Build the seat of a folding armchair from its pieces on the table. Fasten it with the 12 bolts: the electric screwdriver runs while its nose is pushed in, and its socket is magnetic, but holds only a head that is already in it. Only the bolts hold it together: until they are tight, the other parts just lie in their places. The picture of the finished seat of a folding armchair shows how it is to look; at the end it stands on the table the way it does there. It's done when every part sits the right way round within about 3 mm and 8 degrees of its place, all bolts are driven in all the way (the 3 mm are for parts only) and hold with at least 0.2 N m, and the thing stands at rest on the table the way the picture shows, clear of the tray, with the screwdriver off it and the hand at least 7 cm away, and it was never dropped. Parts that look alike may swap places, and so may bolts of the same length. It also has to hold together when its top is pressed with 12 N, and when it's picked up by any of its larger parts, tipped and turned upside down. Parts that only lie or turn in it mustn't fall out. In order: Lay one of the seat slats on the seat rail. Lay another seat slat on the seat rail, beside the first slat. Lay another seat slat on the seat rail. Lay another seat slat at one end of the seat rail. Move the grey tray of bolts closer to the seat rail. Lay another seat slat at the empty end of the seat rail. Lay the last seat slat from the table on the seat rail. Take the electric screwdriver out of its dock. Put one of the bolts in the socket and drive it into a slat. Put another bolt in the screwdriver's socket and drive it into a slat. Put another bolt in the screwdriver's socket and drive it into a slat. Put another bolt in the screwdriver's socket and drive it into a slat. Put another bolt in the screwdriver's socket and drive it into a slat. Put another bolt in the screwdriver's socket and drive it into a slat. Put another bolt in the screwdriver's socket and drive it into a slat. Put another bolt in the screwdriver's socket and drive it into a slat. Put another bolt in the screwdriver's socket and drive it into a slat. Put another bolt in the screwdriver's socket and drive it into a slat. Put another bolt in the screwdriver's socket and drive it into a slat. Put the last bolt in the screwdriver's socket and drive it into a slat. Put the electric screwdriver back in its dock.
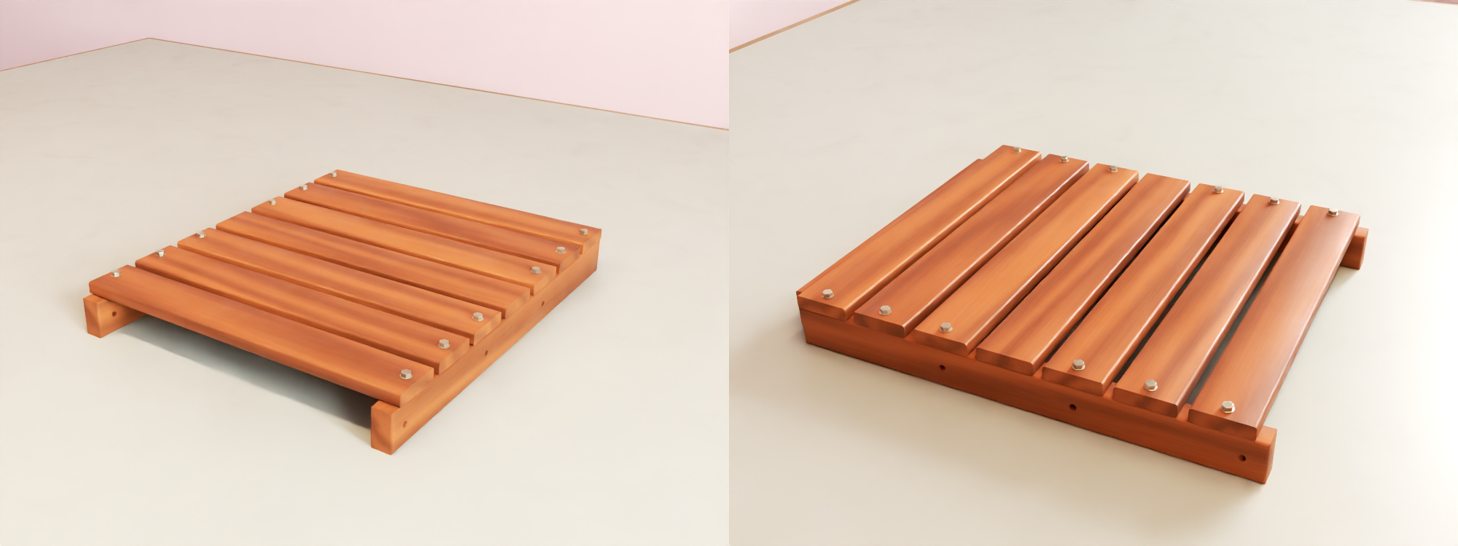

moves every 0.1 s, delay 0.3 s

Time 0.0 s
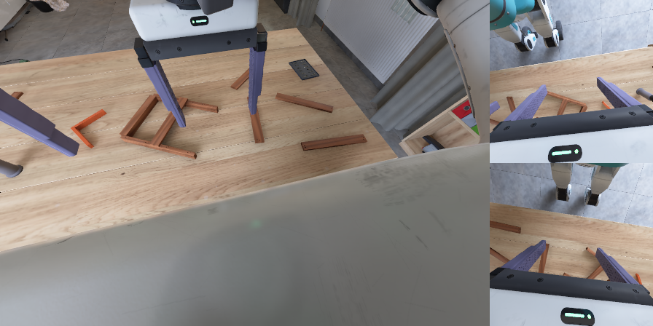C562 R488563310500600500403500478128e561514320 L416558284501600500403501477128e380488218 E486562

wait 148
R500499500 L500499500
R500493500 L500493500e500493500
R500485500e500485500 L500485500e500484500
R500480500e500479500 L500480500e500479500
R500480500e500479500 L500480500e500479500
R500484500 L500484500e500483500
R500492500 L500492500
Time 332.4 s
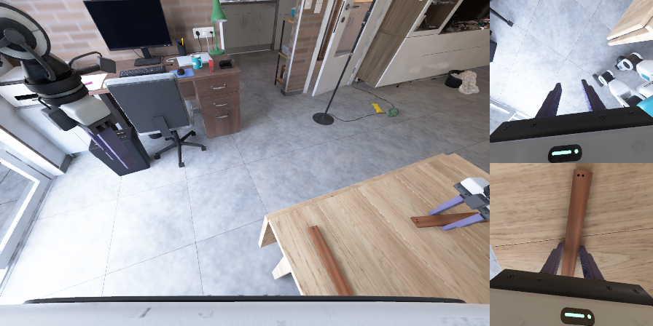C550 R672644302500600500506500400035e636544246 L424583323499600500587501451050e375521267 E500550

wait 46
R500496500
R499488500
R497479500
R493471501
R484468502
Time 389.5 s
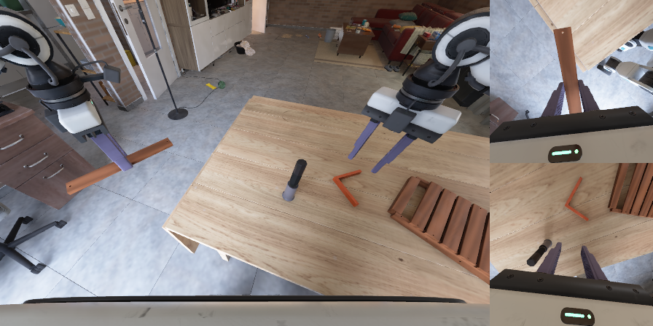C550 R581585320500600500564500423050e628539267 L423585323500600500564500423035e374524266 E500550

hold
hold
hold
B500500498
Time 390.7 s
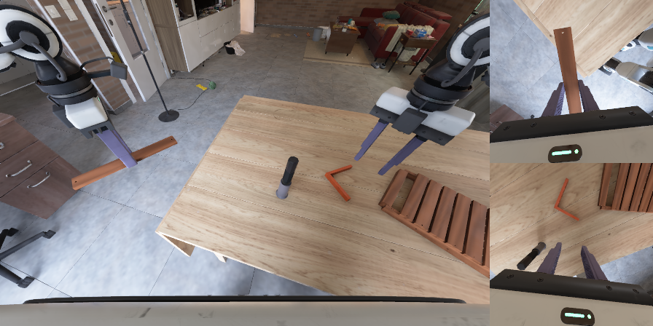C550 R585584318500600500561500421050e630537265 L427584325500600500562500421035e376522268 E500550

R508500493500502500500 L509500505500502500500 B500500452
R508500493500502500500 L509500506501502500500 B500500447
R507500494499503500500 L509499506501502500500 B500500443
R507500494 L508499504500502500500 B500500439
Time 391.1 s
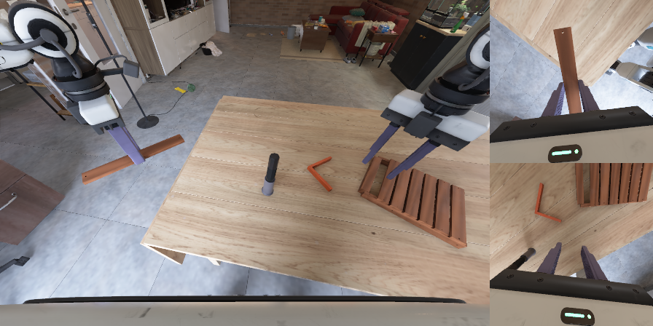C550 R588584315500600501559500419050e632537262 L431584328499600499558500419035e378521271 E500550

R507500494500502500500 L507500504500502500500 B500500435
R506500494500502500500 L507500504500502500500 B500500432
R505500495 L506500504500502500500 B500500429
R505500495500501500500 L506500503 B500500426
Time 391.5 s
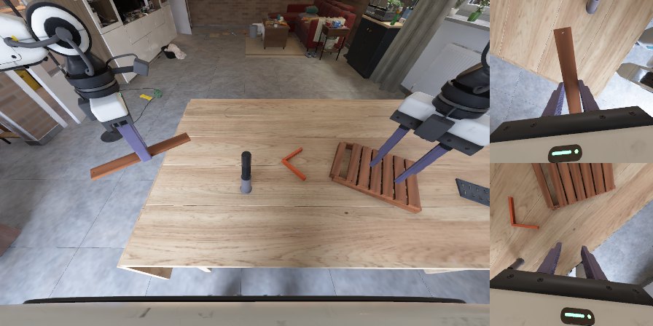C550 R592584312500600500556500417050e633537259 L435584330499600499556500417035e380520273 E500550

R505500496500502500500 L506500503501501500500 B500500424
R504500496 L505499502501501500500 B500500422
R503500497500501499500 L504499502500501500500 B500500420
R503500497 L504500502500501500500 B500500418
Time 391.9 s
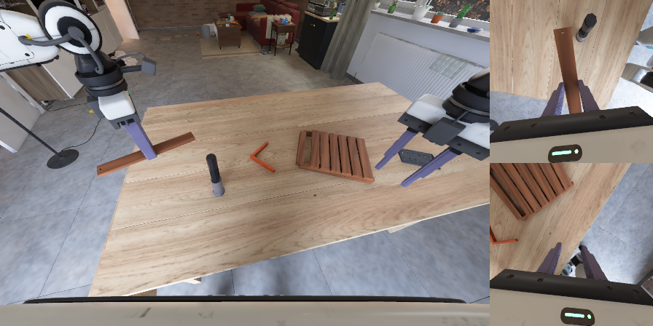C550 R594584309500600500554500416050e634537256 L437584331499600499554500416035e382520275 E500550

R503500497500501500500 L503500502 B500500417
R502500498 L502500501 B500500417
R501500499 L501500500500501500500 B500500417
B500500417
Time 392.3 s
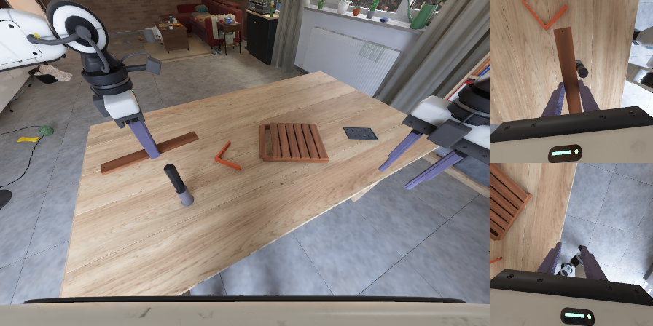C550 R595584308500600500553500415050e635537254 L439584332499600499552500415035e383519277 E500550

B500500417
L500499500 B500500418
R499500500 L499499500 B500500420
R498500501 L498500499501499500500 B500500422
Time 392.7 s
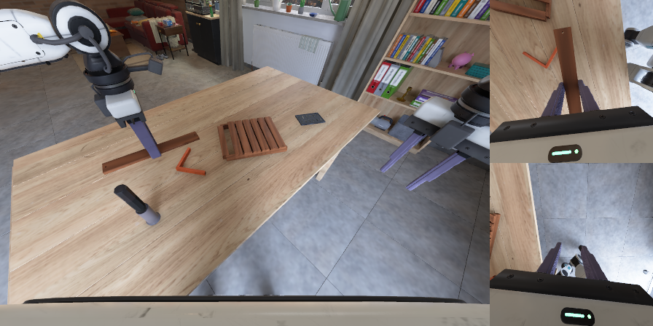C550 R596584308500600500552500415050e635537253 L440584333499600499552500414035e384519277 E500550

R498500502500499500500 L497500498 B500500423
R498500503 L497500498 B500500426
R497500503500499500500 L496499498500499499500 B500500429
R496500504 L495500497 B500500432
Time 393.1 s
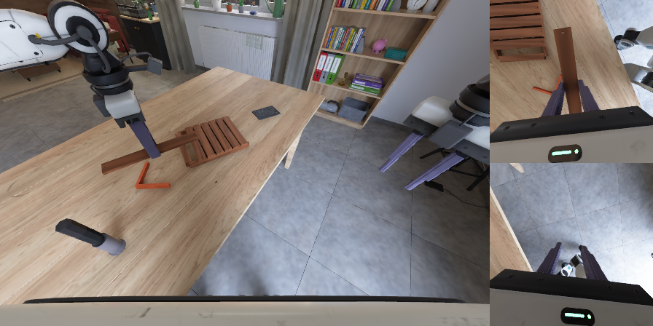C550 R595584308500600500553500415050e635537253 L439584332499600500552500415035e384519277 E500550

R495499504499499500500 L495500497500499500500 B500500435
R495500504499498500500 L494500497500498500500 B500500439
R495500505 L493500496500498500500 B500500443
R494500505500498499500 L493500496500498500500 B500500447
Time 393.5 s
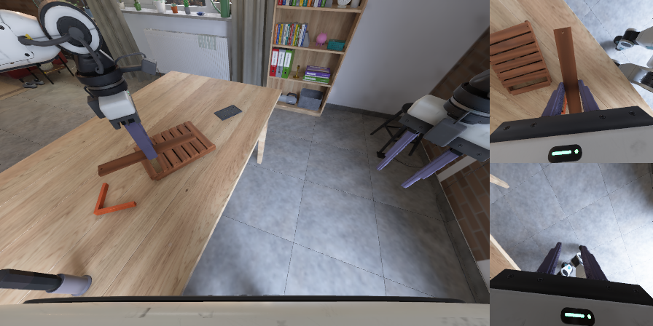C550 R594584310500600500554500416050e634537254 L437584331500600500553500415035e382520276 E500550

R494500505 L493500496 B500500452
R493500506500498500500 L492500495500498500500 B500500457
R493500506500498500500 L492500495500498500500 B500500461
R493500506500498500500 L492500495500498500500 B500500466
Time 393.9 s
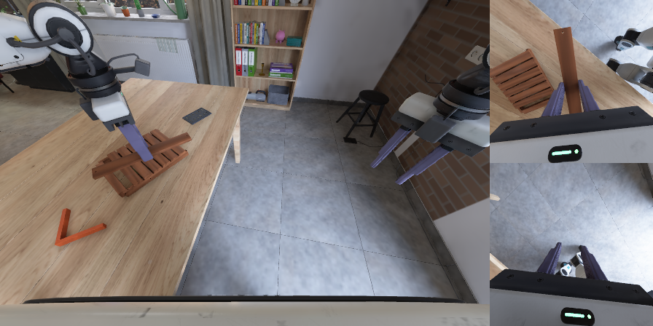C550 R591584312501600500556500417050e633537257 L434584330500600500556500417035e381520275 E500550

R492500507500498500500 L492500495500498500500 B500500472
R492500507500498500500 L491499494500498500500 B500500477
R491500507500497500500 L490499494500497500500 B500500483
R491500507500497500500 L491500494500497500500 B500500488
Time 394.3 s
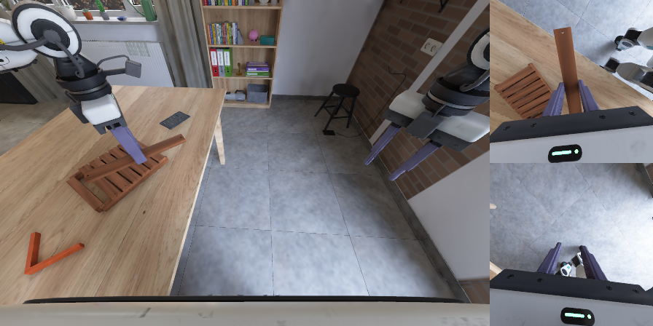C550 R589584314500600500558500419050e632537259 L431584328500600500558500418035e379521274 E500550

R491500507500498500500 L490500493500498500500 B500500494
R491500507501498500500 L490500493500498500500e494499490
R492499506501498500500 L492500494500498500500
R495500503500498500500 L495500496
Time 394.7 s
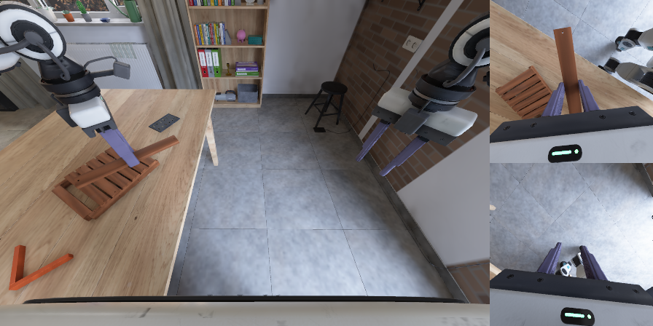C550 R584584318500600500562500421050e630538264 L427584325500600500561500421035e376522270 E500550

L497500499500499500500
R499500501 L499500500
hold
hold
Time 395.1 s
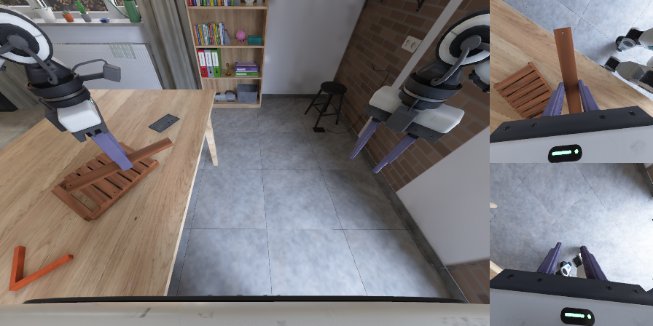C550 R582584320500600500564500423050e628538267 L424584323500600500563500422035e374523266 E500550

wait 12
L499500500
L493503500500495500500
L486507500500489499500
L478512501500484498500
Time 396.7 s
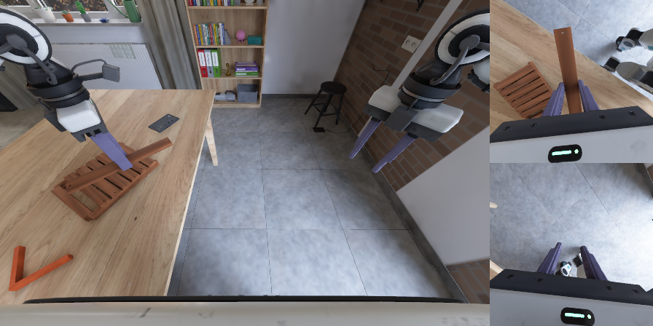C550 R581584320500600500564500423050e628538267 L423584323500600500564500423035e374523266 E500550

L471516501500480498500
L465519501501475497500
L461520501501472497500
L459521501500471497500
